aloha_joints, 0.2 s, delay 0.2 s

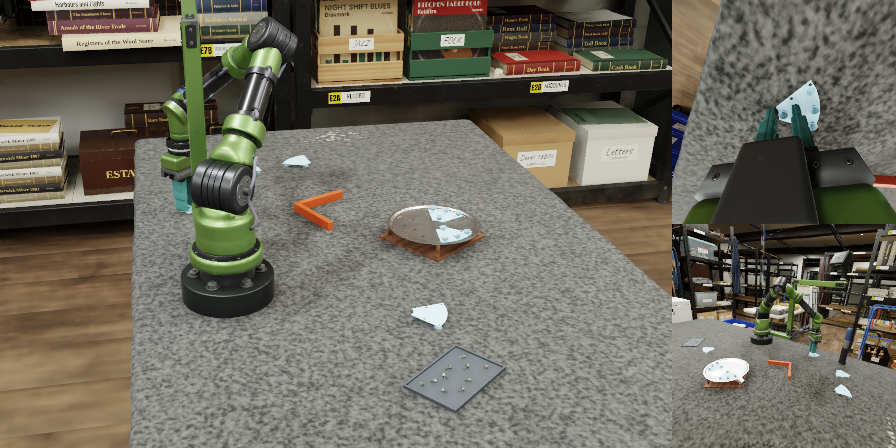R joints -54 47 57 111 -68 60 -11, -56 391 780, 0 0 -100, 72 69 0, 23. Camera -90 -1337 1534, 19 88 -43, 98 -21 1
[-0.944, 0.822, 1.002, 1.945, -1.190, 1.056, -0.197, 0.24]

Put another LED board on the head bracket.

[-0.954, 0.833, 0.989, 1.945, -1.198, 1.045, -0.186, 0.24]
